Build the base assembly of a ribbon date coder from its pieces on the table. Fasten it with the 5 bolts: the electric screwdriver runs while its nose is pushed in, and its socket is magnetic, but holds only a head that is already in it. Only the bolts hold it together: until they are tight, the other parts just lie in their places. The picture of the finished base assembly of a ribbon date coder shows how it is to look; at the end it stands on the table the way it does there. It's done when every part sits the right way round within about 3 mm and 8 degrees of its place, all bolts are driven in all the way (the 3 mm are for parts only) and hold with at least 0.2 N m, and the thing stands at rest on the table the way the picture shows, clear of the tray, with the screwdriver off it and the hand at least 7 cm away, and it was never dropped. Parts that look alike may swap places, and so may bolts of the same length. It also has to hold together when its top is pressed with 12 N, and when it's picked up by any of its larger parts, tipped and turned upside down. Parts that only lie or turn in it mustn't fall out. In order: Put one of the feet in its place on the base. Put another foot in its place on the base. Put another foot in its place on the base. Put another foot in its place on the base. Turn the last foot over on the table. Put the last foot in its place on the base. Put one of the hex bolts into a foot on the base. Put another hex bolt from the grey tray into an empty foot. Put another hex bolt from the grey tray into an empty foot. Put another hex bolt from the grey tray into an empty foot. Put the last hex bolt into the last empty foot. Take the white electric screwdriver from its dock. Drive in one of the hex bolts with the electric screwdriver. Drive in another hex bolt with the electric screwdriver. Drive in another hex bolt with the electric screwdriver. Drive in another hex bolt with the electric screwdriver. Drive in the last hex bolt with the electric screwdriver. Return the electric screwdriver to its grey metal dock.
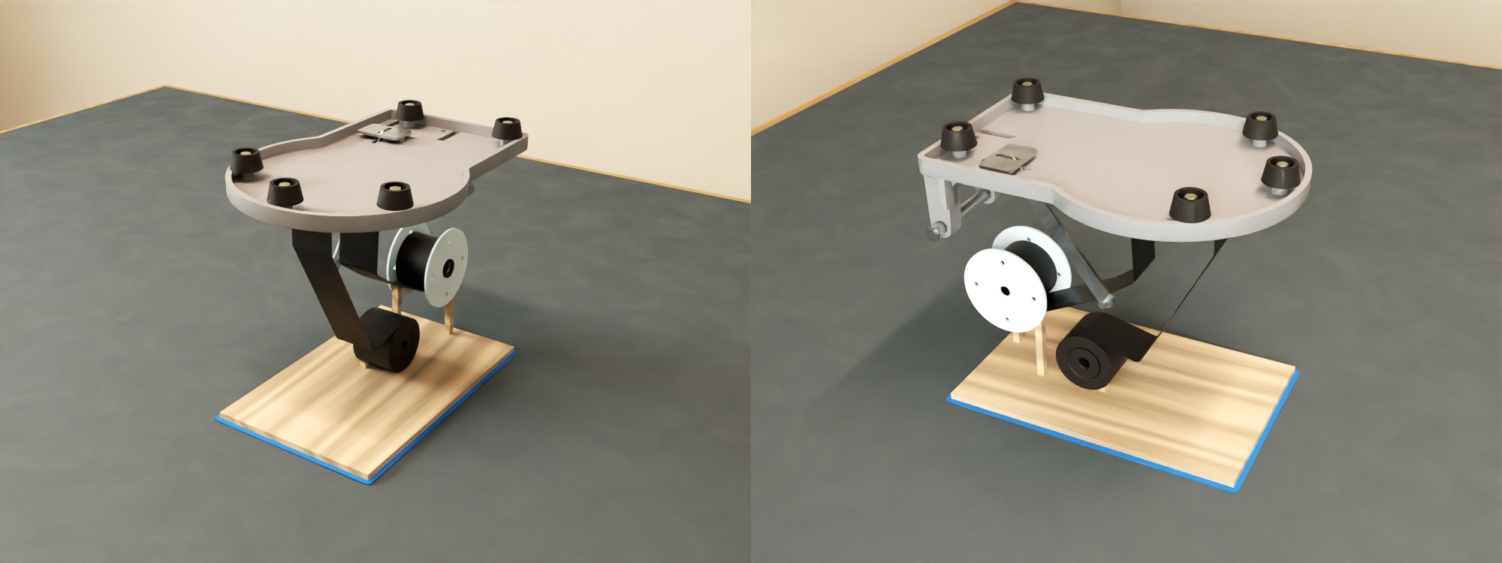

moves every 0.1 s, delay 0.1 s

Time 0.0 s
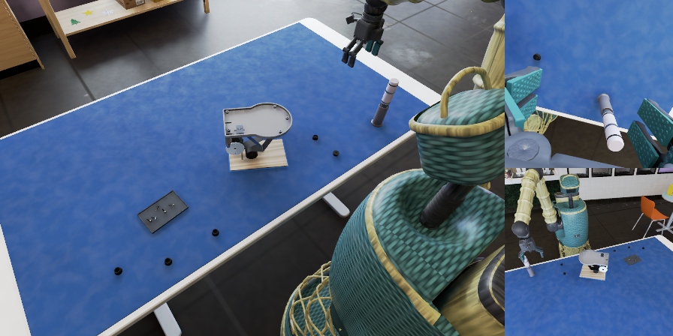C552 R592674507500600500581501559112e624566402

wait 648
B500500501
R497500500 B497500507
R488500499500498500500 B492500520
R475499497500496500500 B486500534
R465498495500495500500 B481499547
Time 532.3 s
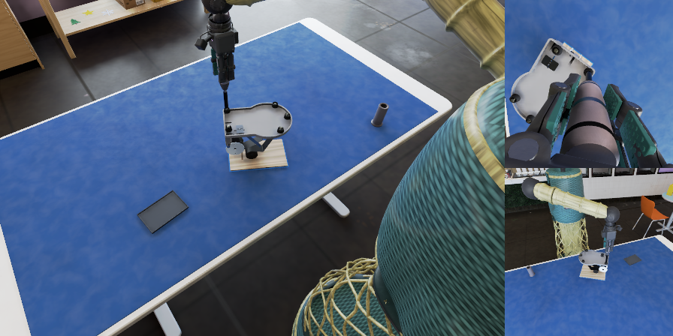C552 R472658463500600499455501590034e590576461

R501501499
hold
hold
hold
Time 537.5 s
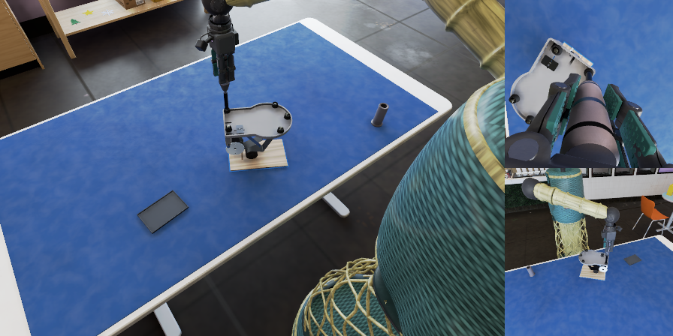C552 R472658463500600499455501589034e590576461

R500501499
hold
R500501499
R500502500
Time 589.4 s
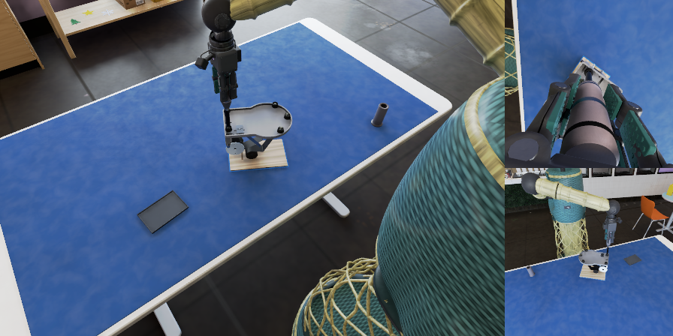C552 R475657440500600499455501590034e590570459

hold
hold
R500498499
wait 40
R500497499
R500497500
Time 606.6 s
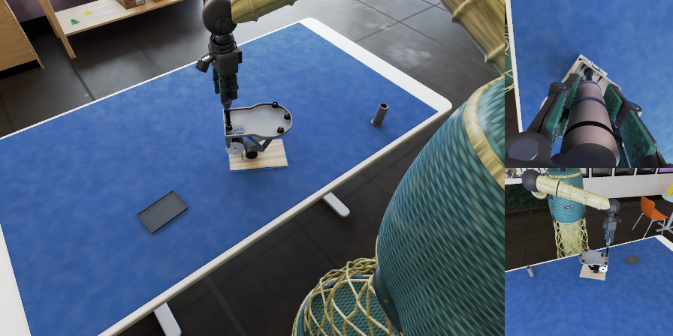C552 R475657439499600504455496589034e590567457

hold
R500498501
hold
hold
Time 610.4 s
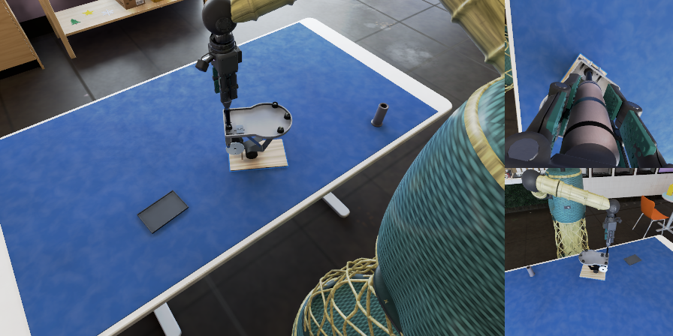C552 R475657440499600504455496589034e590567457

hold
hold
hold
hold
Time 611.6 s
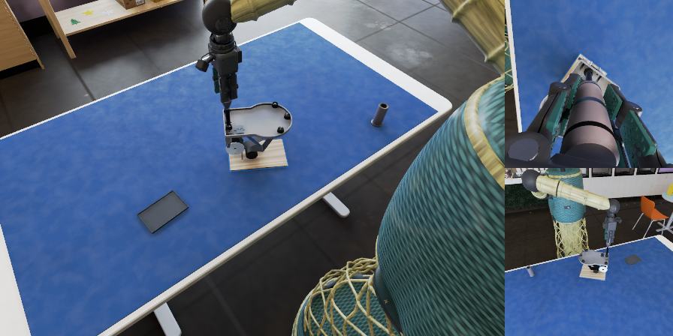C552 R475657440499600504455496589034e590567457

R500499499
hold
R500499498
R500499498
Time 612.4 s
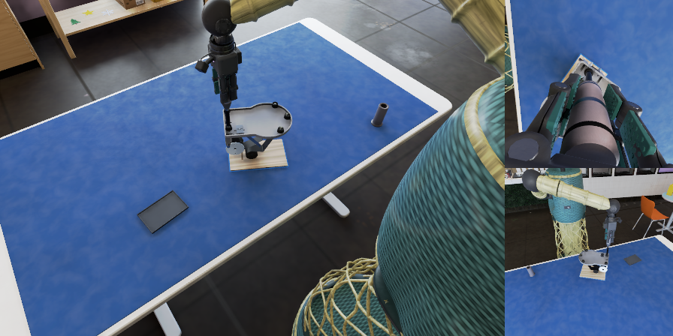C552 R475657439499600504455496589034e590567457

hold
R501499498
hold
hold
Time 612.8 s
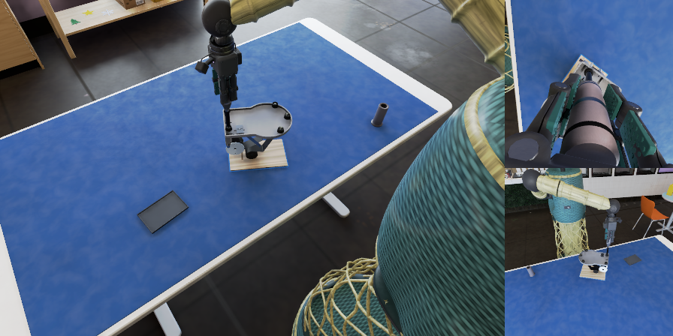C552 R475658438499600504455496589034e590567457

R500498500
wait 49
R500498500
R500497500
hold
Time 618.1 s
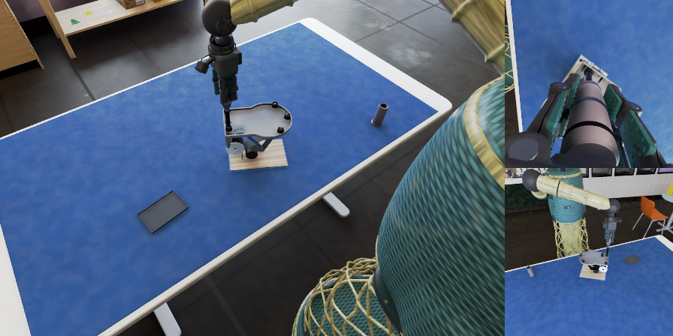C552 R475658439499600504455496589034e590567457

R500498501
hold
R500498501
R500498501e502504503
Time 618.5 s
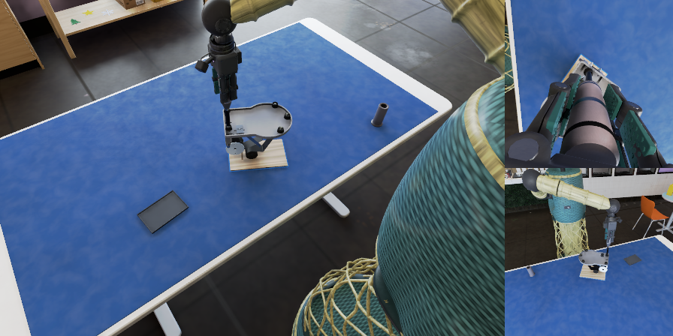C552 R475657439499600504455496589034e590566457

hold
R501499501
R500499501
hold
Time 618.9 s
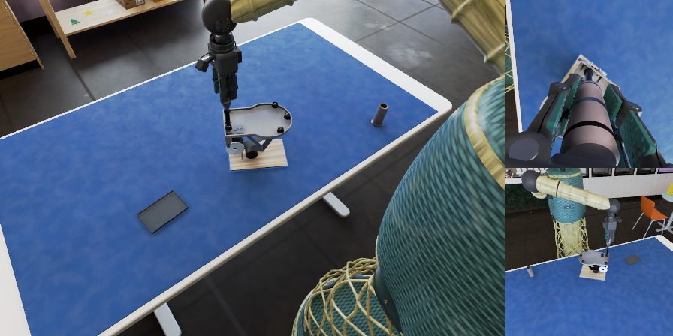C552 R475657440499600504455496589034e590568457

R500499500
hold
R501499500500500501500
hold
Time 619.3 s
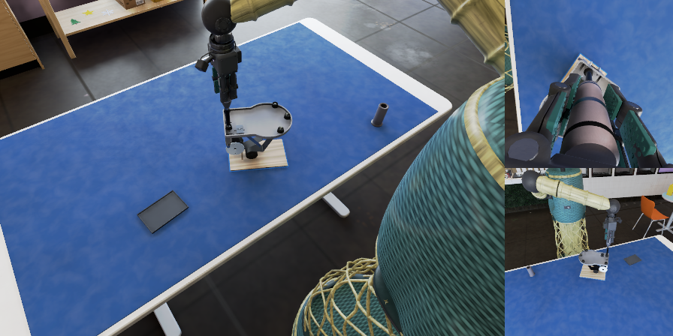C552 R475657440499600504455496589034e590568457

hold
hold
hold
hold
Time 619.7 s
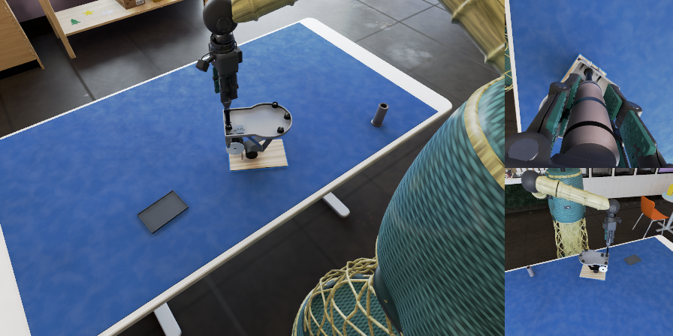C552 R475657440499600504455496589034e590568458

hold
hold
hold
hold
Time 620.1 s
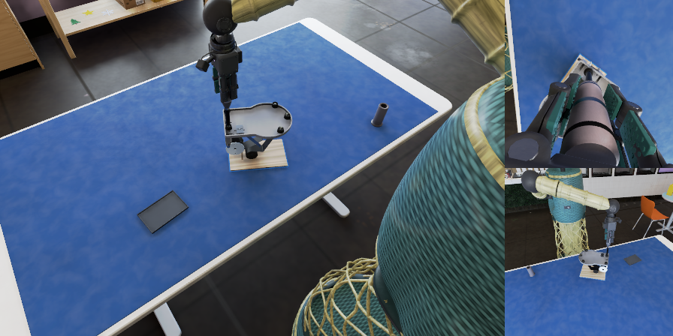C552 R475657440499600504455496589034e590568458

hold
hold
hold
hold
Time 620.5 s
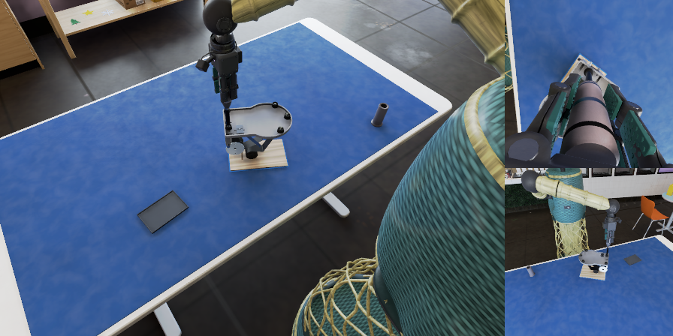C552 R475657440499600504455496589034e590568458

hold
hold
hold
hold
hold
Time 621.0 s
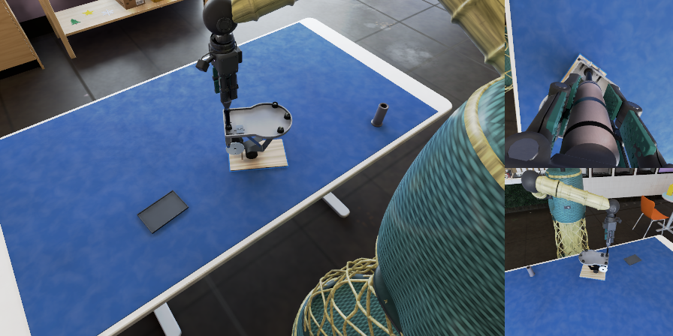C552 R475657440499600504455496589034e590568458

hold
hold
hold
hold
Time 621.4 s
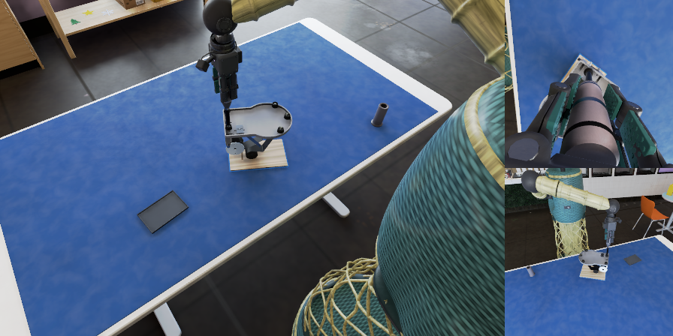C552 R475657440499600504455496589034e590568458

hold
hold
hold
hold
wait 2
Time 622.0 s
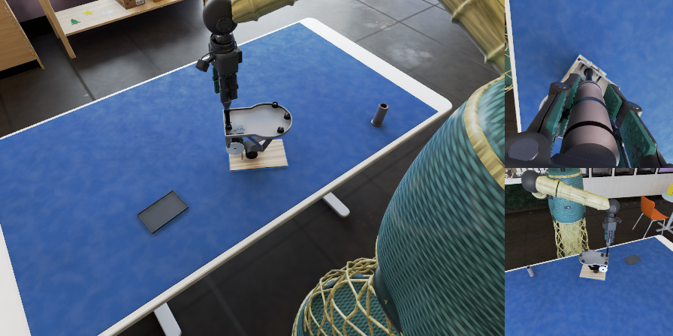C552 R475657440499600504455496589034e590568458

hold
hold
hold
hold
hold
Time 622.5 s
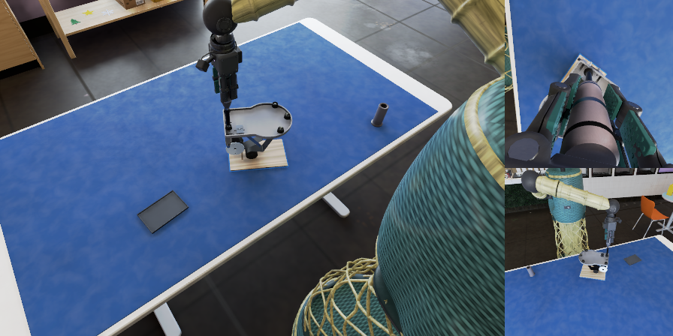C552 R475657440499600504455496589034e590568458

hold
hold
hold
hold
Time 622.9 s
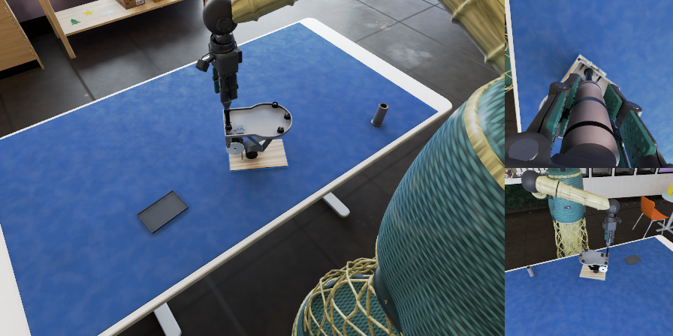C552 R475657440499600504455496589034e590568458

hold
hold
hold
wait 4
R501499499
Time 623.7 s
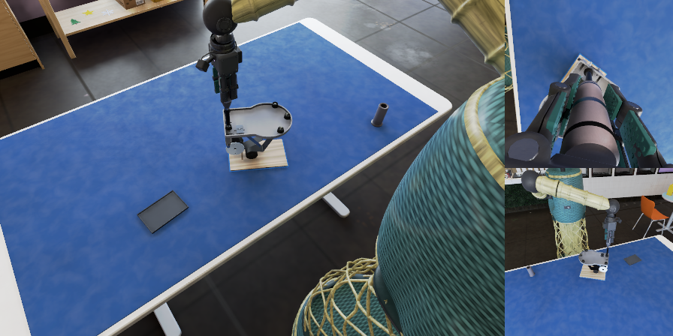C552 R475657440499600504455496589034e590568458

R501499498
hold
R500499498
R500499498
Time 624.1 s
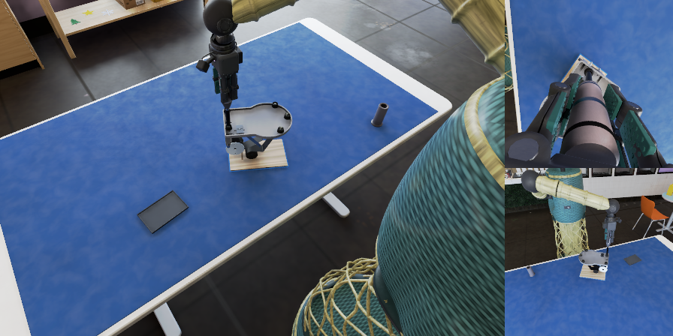C552 R476657439499600504455496589034e591567458

hold
R500498499
R500498498
hold
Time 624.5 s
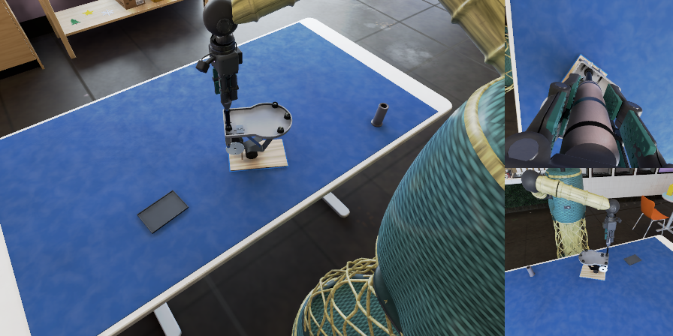C552 R475657439499600504455496589034e590567457

hold
hold
hold
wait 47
R500498499501500500500
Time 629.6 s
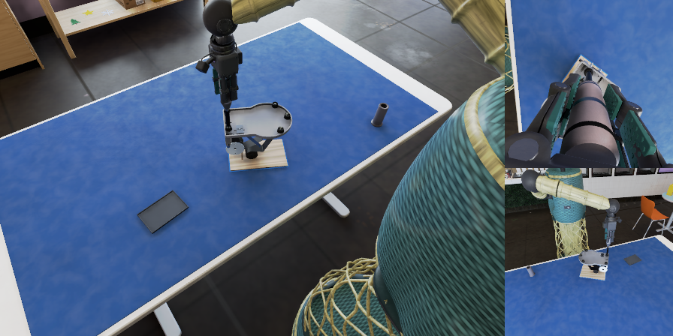C552 R475657439499600504455496589034e590567457

R501498498502500500500
R501499497503499500500
R500499497504499500500
hold
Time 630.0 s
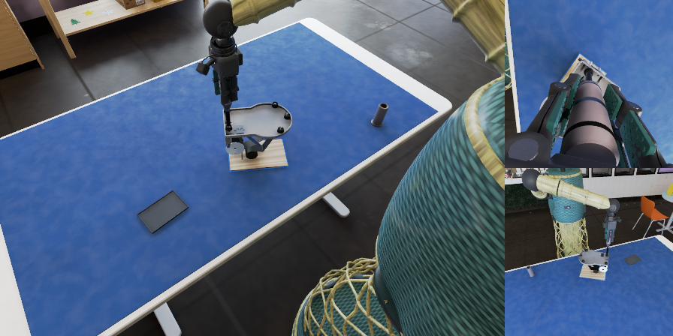C552 R476658438499600508455493589034e590566456

R500497500
R501498501
hold
R500499501
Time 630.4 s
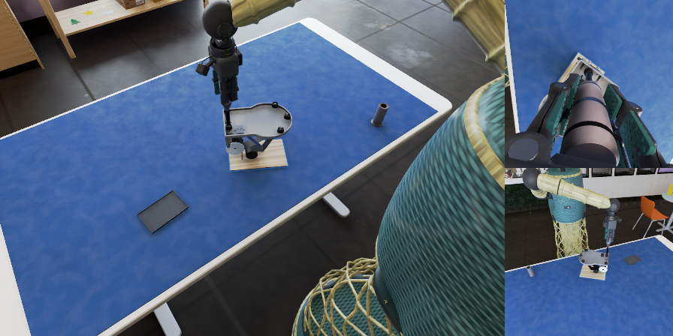C552 R476657438499600509455491589034e589565455

hold
hold
hold
hold
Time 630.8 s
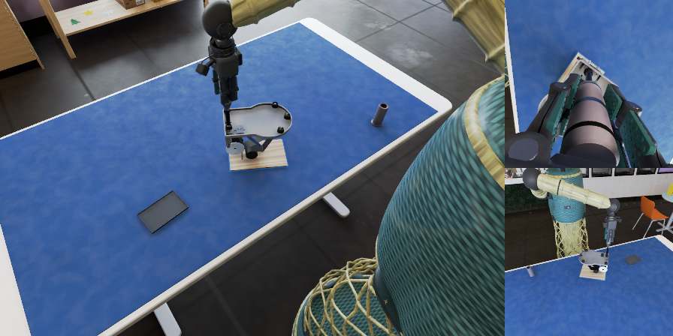C552 R475657438499600509455491589034e589565456

hold
hold
hold
hold
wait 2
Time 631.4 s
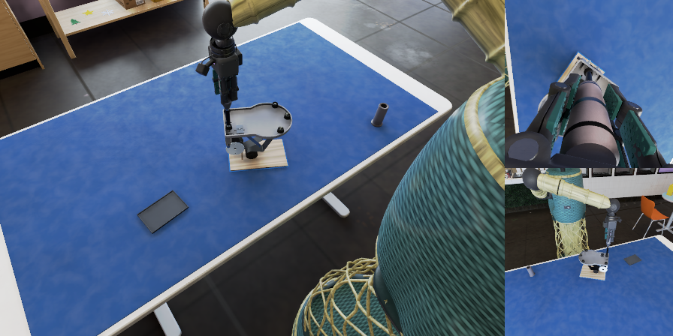C552 R475657438499600509455491589034e589565456

hold
hold
hold
hold
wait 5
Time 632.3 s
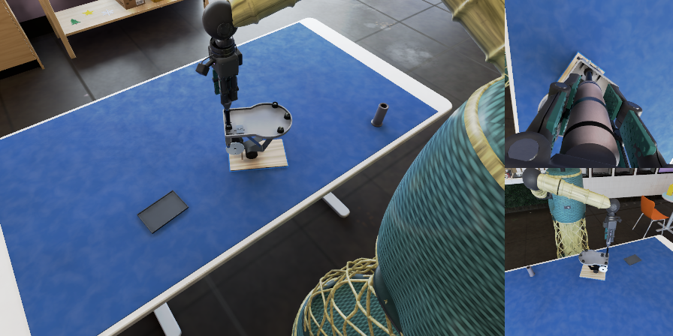C552 R475657438499600509455491589034e589565456

hold
hold
hold
hold
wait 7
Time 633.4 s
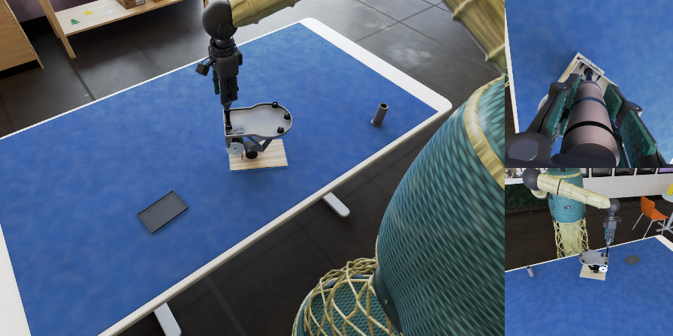C552 R475657438499600509455491589034e589565456

hold
hold
hold
hold
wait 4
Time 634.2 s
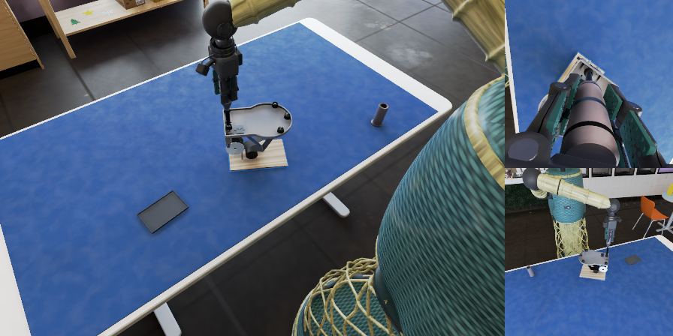C552 R475657438499600509455491589034e589565456

hold
hold
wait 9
R500499499
R500499498
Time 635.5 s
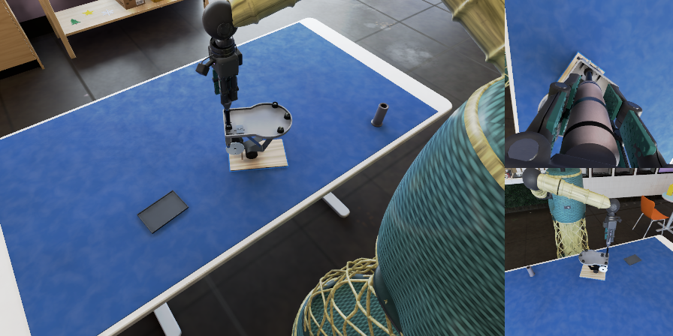C552 R475657438499600509455491589034e589565456

hold
hold
R500499499
R501499498
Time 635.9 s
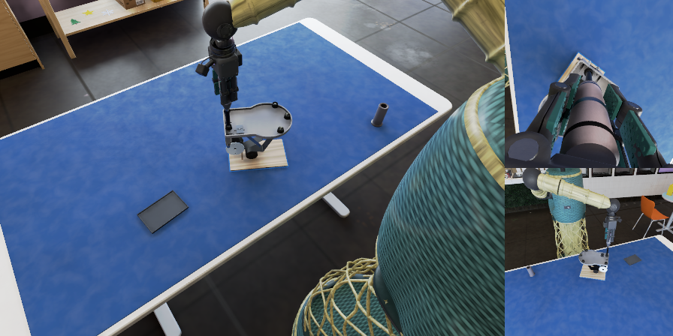C552 R475657438499600509455491589034e589565455

R501499498
R501499498
R500499497
hold
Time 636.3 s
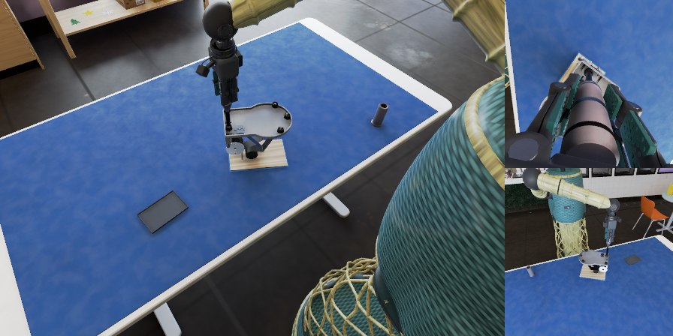C552 R476658437499600509455491589034e589565455

hold
hold
hold
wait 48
R501498498501500501500
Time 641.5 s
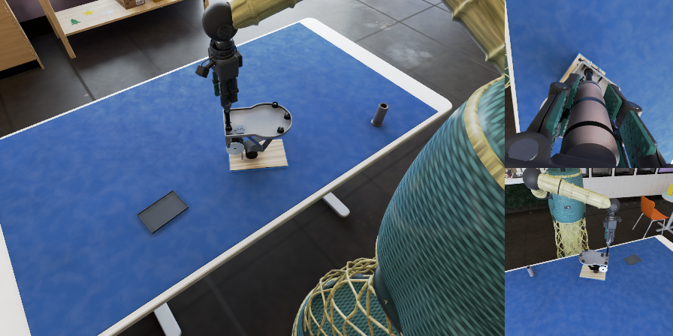C552 R475658437499600509455491589034e589565455

R501498497502500501500
R501498497502500500500
R500499498502500500500
hold
